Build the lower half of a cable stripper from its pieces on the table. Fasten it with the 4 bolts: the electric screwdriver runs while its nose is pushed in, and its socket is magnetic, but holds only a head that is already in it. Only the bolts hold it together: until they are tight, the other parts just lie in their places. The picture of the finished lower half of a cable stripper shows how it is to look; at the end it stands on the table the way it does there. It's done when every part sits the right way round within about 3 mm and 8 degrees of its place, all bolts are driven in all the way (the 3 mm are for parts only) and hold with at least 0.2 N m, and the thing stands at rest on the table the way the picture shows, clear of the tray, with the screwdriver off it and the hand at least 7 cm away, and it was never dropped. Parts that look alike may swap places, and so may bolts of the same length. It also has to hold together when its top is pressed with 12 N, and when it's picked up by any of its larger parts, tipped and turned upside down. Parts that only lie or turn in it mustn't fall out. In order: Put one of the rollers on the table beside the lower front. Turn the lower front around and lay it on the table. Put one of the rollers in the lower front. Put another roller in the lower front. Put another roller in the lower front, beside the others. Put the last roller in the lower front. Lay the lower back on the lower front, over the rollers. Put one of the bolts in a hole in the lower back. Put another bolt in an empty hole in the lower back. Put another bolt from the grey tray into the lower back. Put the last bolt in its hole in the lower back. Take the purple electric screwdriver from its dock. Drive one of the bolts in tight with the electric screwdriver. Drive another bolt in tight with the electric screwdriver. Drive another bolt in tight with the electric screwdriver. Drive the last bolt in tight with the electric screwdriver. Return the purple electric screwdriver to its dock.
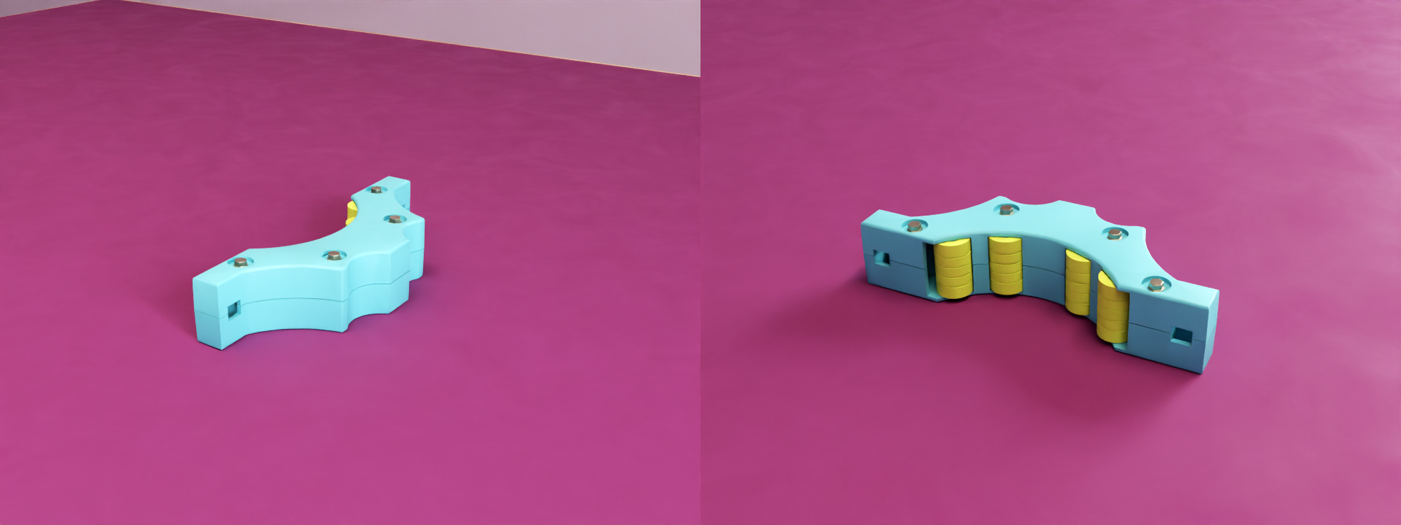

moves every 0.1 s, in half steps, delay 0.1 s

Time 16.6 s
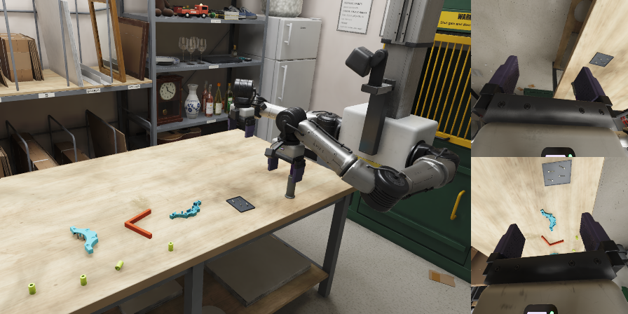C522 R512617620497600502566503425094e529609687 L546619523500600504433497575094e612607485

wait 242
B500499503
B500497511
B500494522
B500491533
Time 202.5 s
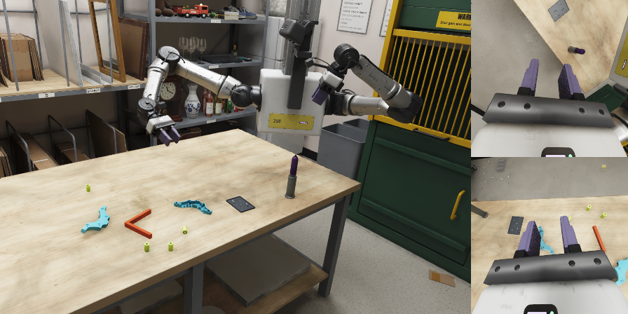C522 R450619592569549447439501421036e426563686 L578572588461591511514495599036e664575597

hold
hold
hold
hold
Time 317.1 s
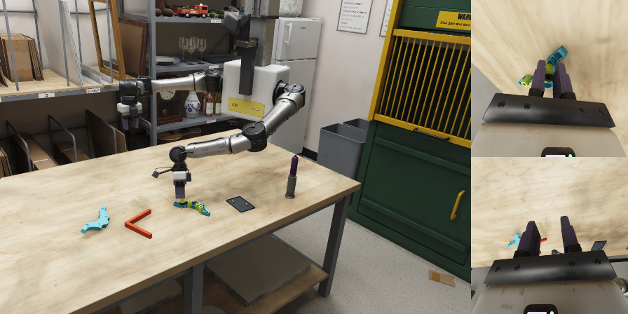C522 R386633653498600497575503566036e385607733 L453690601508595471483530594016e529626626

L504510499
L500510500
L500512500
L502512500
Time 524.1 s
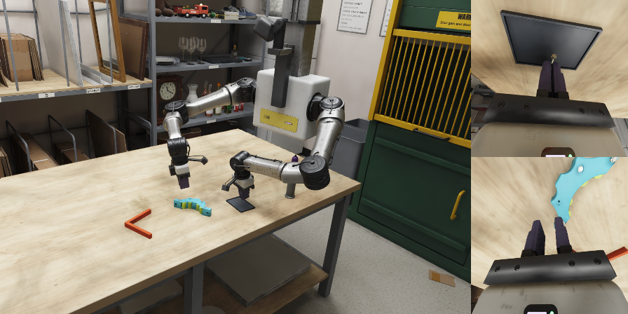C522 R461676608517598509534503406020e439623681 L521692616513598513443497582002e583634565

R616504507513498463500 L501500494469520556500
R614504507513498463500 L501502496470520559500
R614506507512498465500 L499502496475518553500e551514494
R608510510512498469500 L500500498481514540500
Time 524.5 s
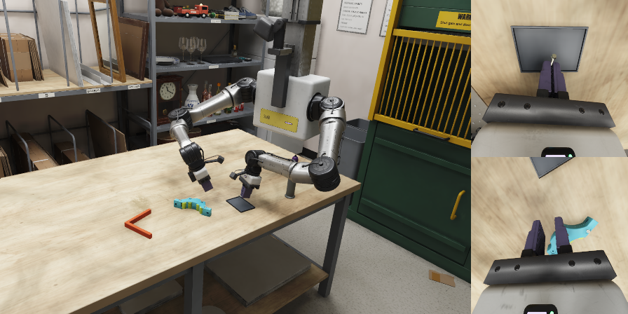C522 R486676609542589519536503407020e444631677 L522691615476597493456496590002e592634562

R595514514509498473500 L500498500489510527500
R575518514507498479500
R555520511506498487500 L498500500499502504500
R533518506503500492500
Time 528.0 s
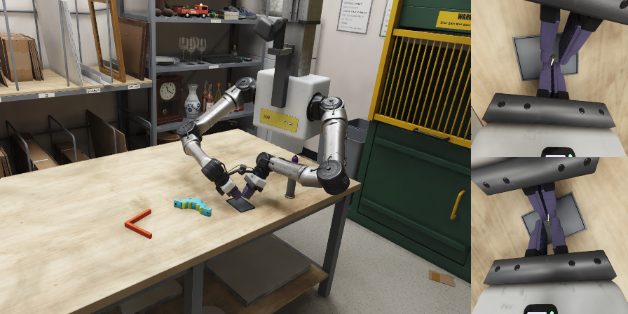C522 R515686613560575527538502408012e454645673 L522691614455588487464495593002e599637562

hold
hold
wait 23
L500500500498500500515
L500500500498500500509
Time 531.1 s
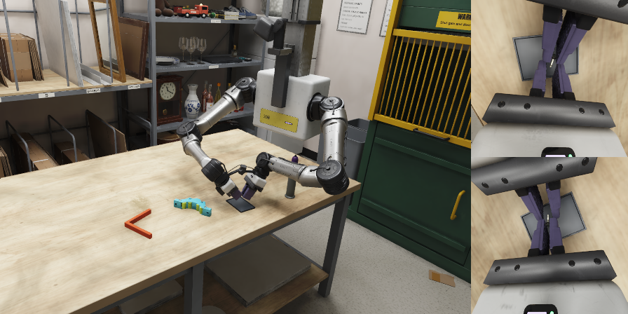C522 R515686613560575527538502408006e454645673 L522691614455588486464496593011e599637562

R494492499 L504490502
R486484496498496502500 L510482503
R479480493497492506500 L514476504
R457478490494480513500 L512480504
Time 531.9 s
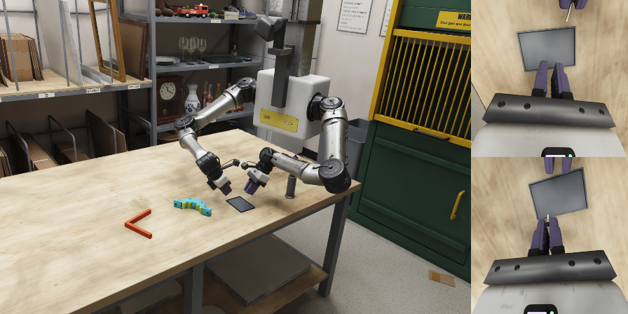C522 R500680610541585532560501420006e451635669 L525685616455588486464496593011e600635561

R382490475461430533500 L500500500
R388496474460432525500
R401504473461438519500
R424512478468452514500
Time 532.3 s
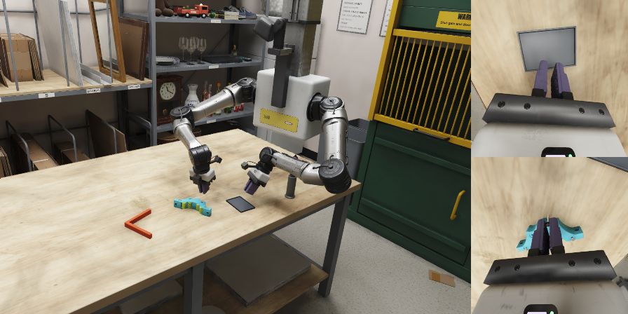C522 R474679605506598518591502459006e446625670 L525685616455588486464496593011e600635561

R449518485477466509500
R475520491485480504500
R490520497
R498512500
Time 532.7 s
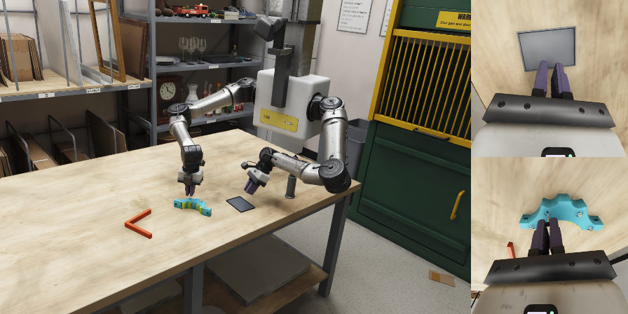C522 R462682601496600501599504484006e442624675 L525685616455588486464496593011e600635561

hold
hold
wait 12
R502500500
hold
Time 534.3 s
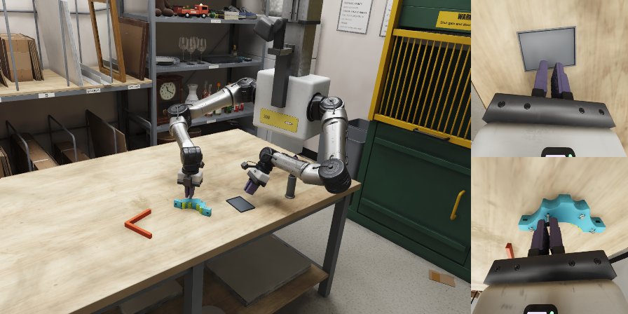C522 R462684601496600500599504485006e442625675 L525685616455588486464496593011e600635561

R502504500502500500500
R500506498
hold
R500502500
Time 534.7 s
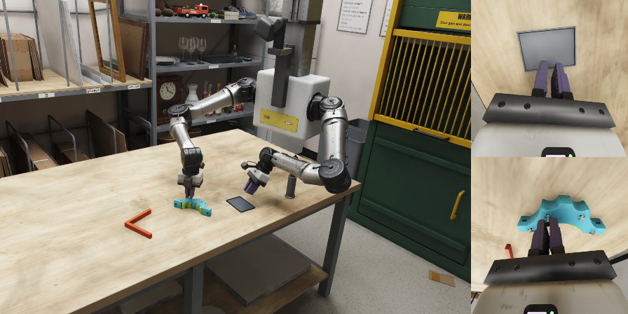C522 R462684601496600501599504485006e443625674 L525685616455588486464496593011e600635561

R500500502
hold
hold
hold
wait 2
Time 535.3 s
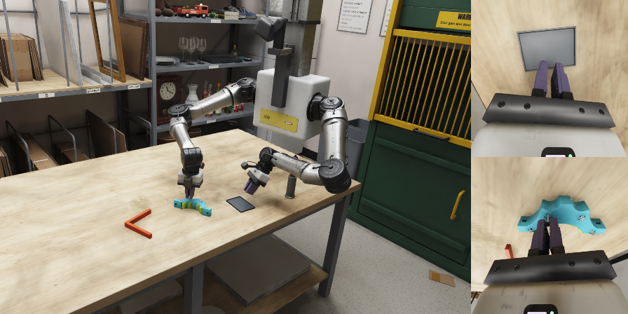C522 R462684601496600501599504485006e443625675 L525685616455588486464496593011e600635561

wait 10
R498502500
hold
R500502500
R500502500
hold
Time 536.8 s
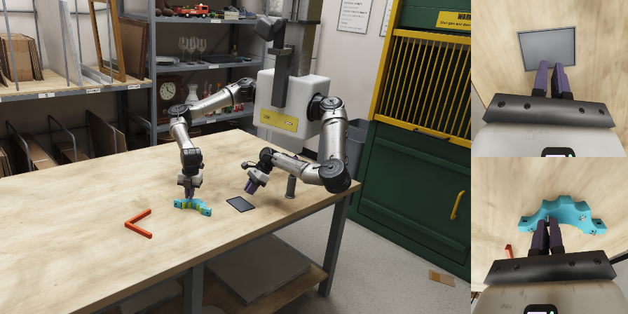C522 R462685601496600501599504485006e443625675 L525685616455588486464496593011e600635561

R498502498
R500504498
R502504500
hold
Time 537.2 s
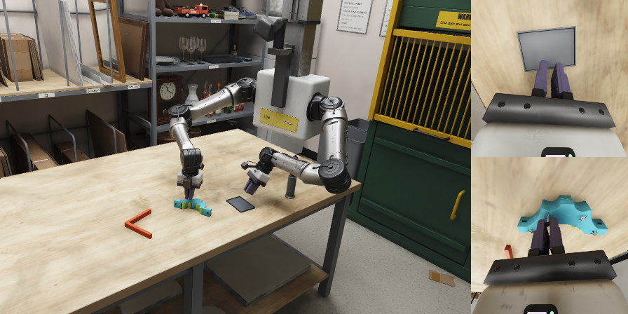C522 R462685601496600501599504485006e443625674 L525685616455588486464496593011e600635561

R498500500
R498500500
R500502500
hold
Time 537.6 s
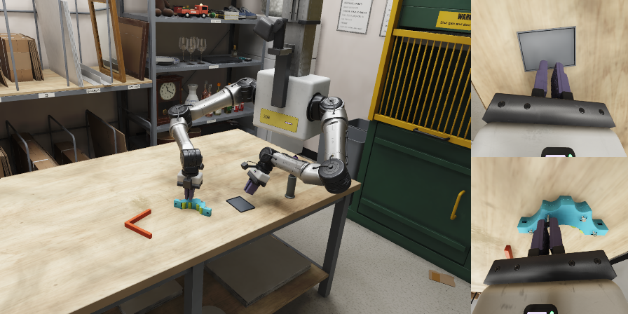C522 R461686601496600501599504485006e443625674 L525685616455588486464496593011e600635561

R500502500
R500502500
hold
hold
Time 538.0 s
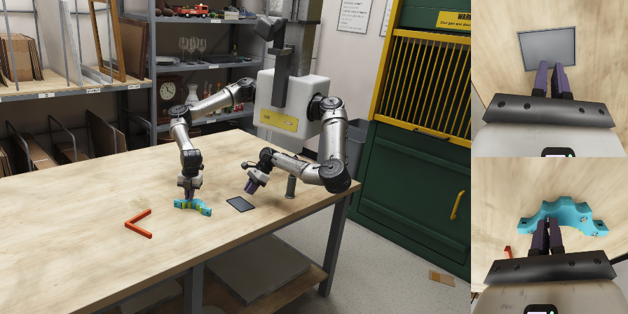C522 R462686601496600501599504485006e443626674 L525685616455588486464496593011e600635561

hold
Re498488498
hold
hold
hold
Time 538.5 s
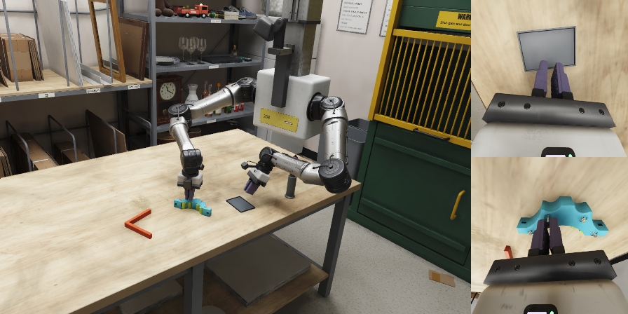C522 R462686601496600501599504485006e443624674 L525685616455588486464496593011e600634561

hold
hold
hold
hold
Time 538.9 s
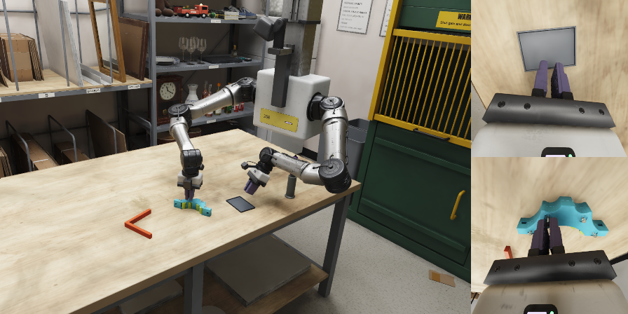C522 R462686601496600501599504485006e443624674 L525685616455588486464496593011e600635561

hold
hold
hold
hold
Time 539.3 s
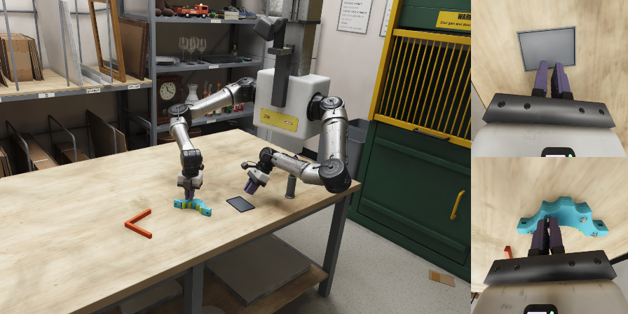C522 R462686601496600501599504485006e443624674 L525685616455588486464496593011e600635561

hold
hold
R500502500
R500504500
R500506500
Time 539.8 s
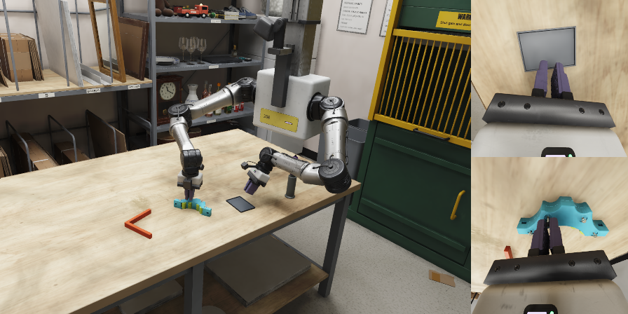C522 R462686601496600501599504485006e443624674 L525685616455588486464496593011e600635561

R500506498
R500508498
R498508500
R500506500
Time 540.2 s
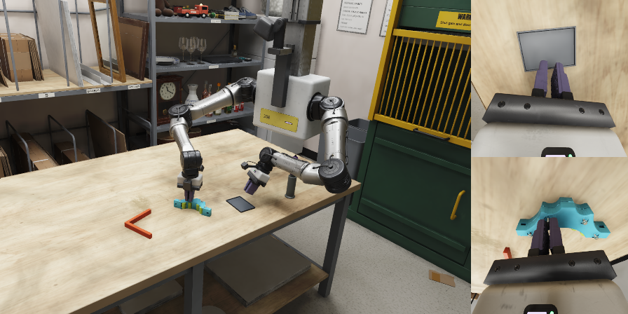C522 R462688601496600501599504485006e444625674 L525685616455588486464496593011e600635561

hold
hold
R500500500
hold
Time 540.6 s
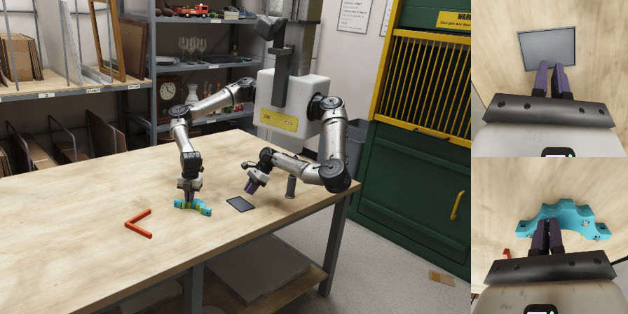C522 R461689601496600501599504485006e444625674 L525685616455588486464496593011e600635561

hold
hold
hold
hold
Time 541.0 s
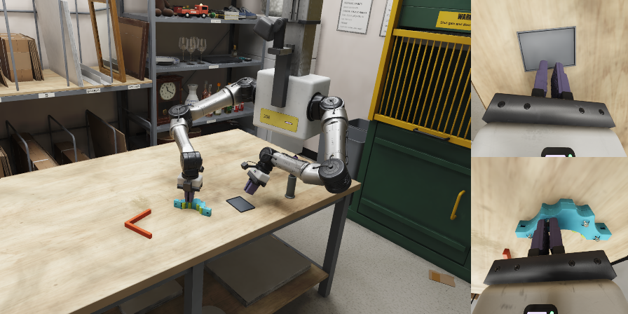C522 R462689601496600501599504485006e444625674 L525685616455588486464496593011e600635561

hold
hold
hold
hold
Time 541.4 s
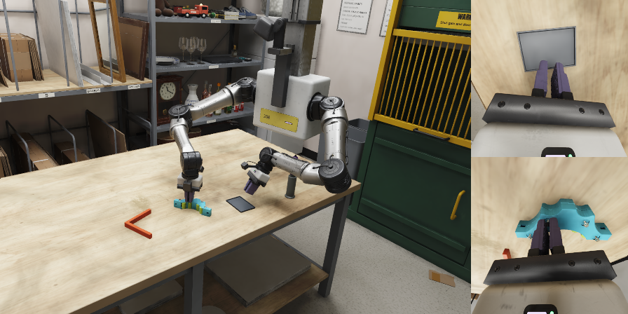C522 R461689601496600501599504485006e444625674 L525685616455588486464496593011e600635561

hold
hold
hold
hold
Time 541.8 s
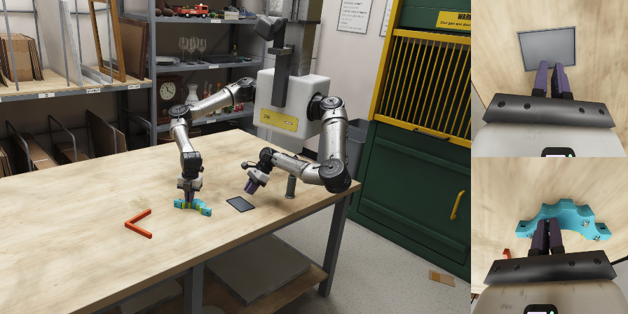C522 R461689601496600501599504485006e444625674 L525685616455588486464496593011e600635561

hold
hold
hold
hold
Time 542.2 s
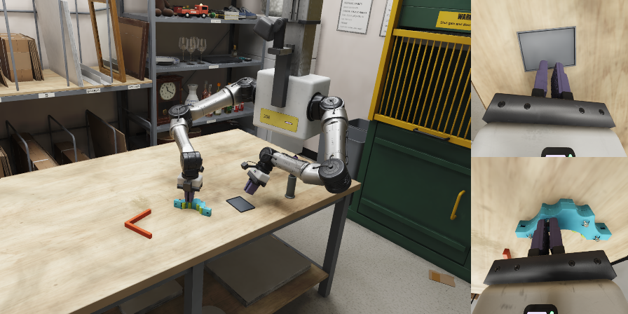C522 R461689601496600501599504485006e444625674 L525685616455588486464496593011e600635561

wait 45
R500500500500500500515
R500500500500500500507
hold
hold
hold
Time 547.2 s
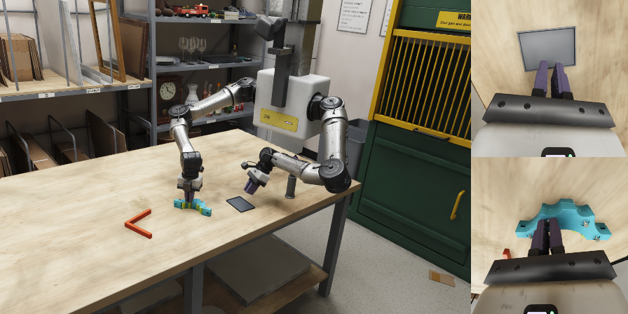C522 R461689601496600501599504485009e444625674 L525685616455588486464496593011e600635561

hold
hold
R500494500 L498492500
R500486500 L498486500
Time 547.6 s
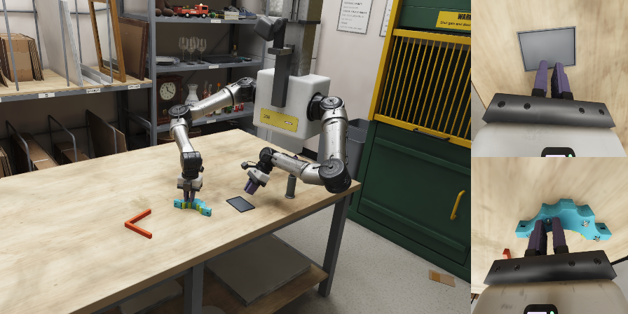C522 R462689601496600501599504485013e444625674 L525685616455588486464496593011e600635561

R502476500 L498484498
R502470500 L498486498e497486494
R502474500 L500490498
R500480500 L500496500
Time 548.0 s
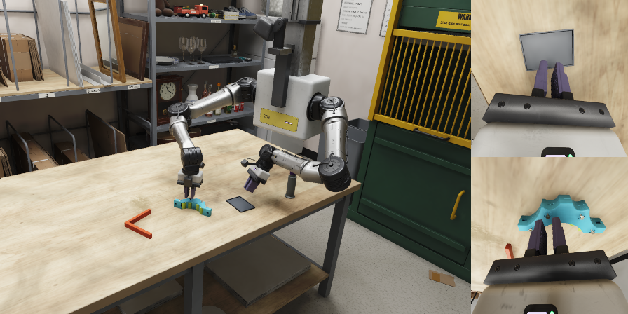C522 R462683601496600501599504485013e443623674 L525682615455588486464496593011e600632560

hold
hold
hold
hold
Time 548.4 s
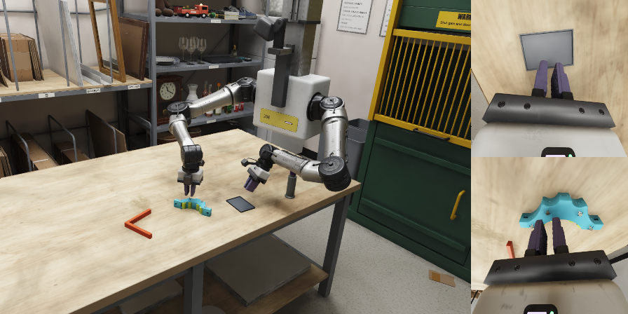C522 R462681601496600501599504485013e442622674 L525682615455588486464496593011e600632560

hold
B500502498
B501507493
B503514487
B504521481
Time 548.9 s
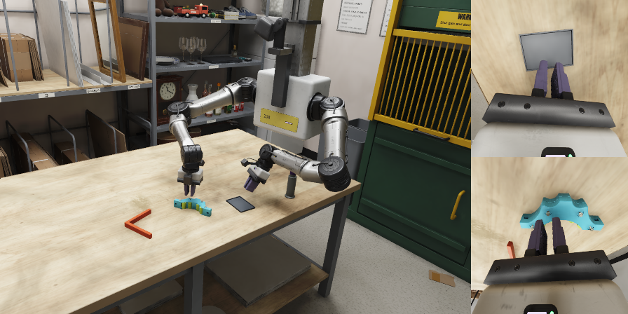C522 R462682601496600501599504484013e443622674 L525682615455588487465496594011e599632559

B504528476
R502500498 B505534471
B505540466
B504545461
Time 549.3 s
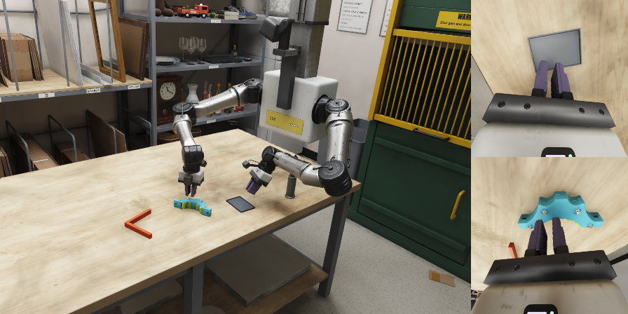C522 R463682600496600501597504477013e450622675 L527682610454588490472496596011e597632549

B504550457
B503556453
B501561450
B498564447
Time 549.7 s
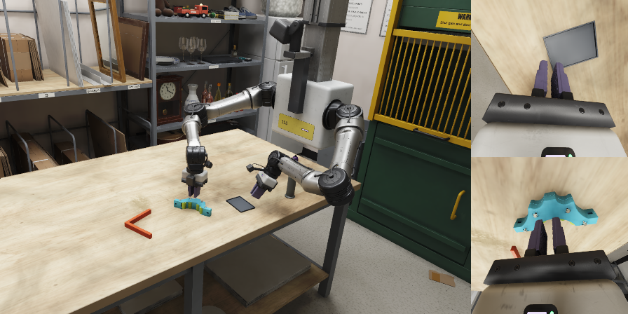C522 R468681599496600502593504465013e464622675 L532682601453588496484496599011e594632531

B495567444
B493570443
B490571442
B486570442
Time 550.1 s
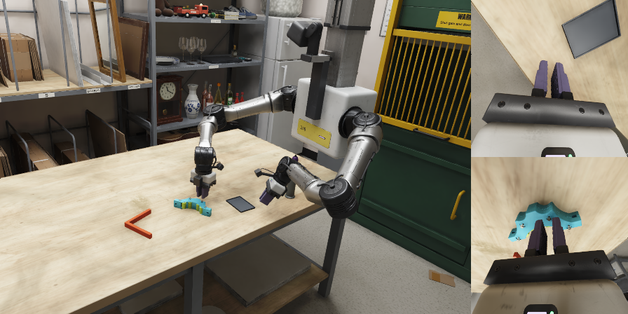C522 R478682599496600502586504450013e486622675 L542682590453588504501496600011e591632511

B483570441
B480568442
B478565444
B476562446
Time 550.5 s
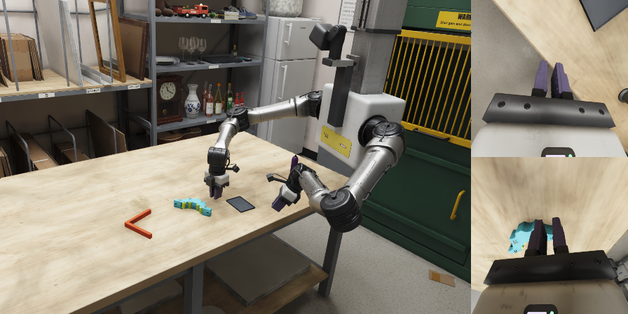C522 R493681600497600503576504435013e515622673 L554682579454588512519496598011e588632493

B474557448
B474553450
B475548454
B475542458
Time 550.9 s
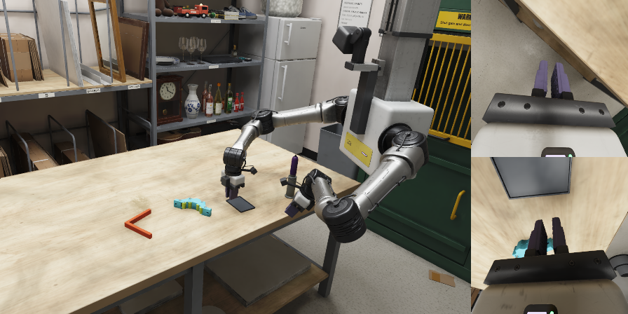C522 R510682602498600503565504424013e543622670 L567682571457588519534496594011e587632481

B477537462
B479531467
B481525473
B485520478
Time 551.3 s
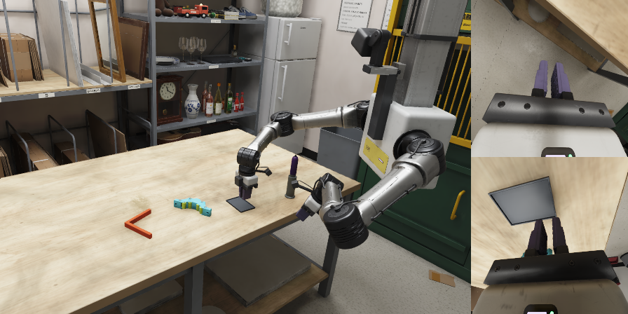C522 R524682603498600503555504417013e565622668 L577682567459588524545496589011e586632474

B489515483
B492510489
B496505495
hold
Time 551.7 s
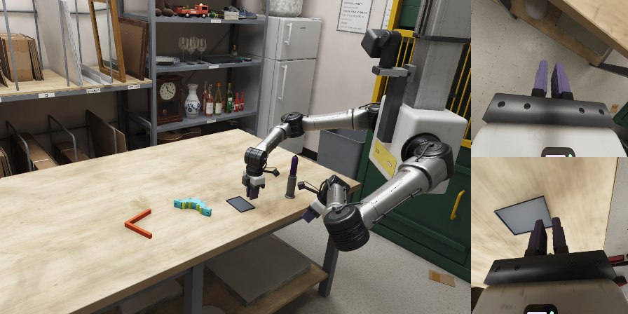C522 R531682604498600504551504414013e575622666 L582682565461588526550496587011e586632472

hold
hold
hold
hold
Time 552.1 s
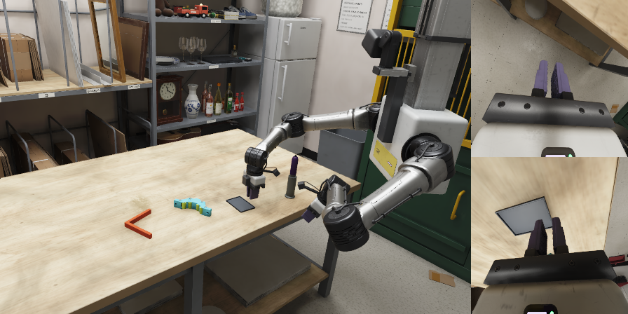C522 R530681604498600504551504414013e575622666 L582682565461588526550496587011e586632472

L500500500
hold
hold
hold
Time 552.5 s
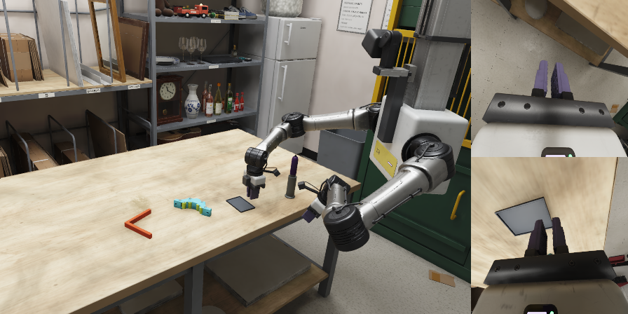C522 R531681604498600504551504414013e575622666 L582682565461588526550496587011e586632472

hold
R504498502500500500540
R511492509500498500540
R522480519500498500540
R535466529500496500540
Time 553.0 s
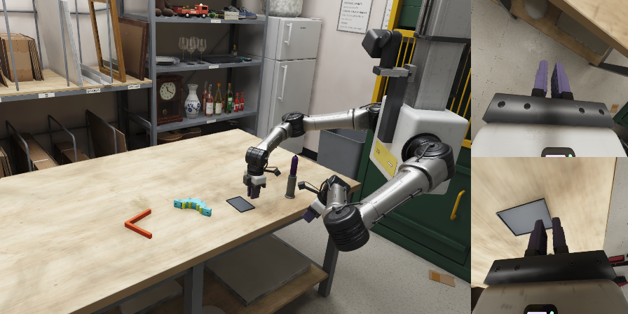C522 R532681605498600504551504414013e576621667 L582682565461588526550496587011e586632472

R547452540500494500539
R558442550500492500500
R568438555498492500500
R572436554498492500500
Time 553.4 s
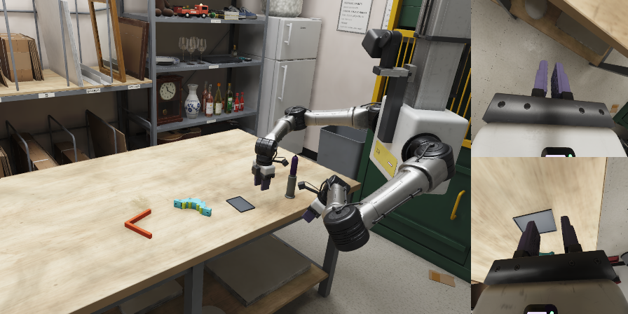C522 R541671613497600504555505416042e580616680 L582682565461588526550496587011e586632472

R572436552500492498500
R572438552500492498500
R572438554500492500500
R570438553500492498500
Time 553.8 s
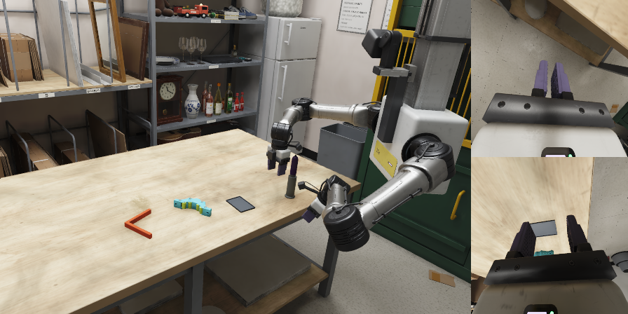C522 R557657625497600502560504420053e590609695 L582682565461588526550496587011e586632472

R568440551500494498500
R561446544500494498500
R551460539498494498500
R538478531
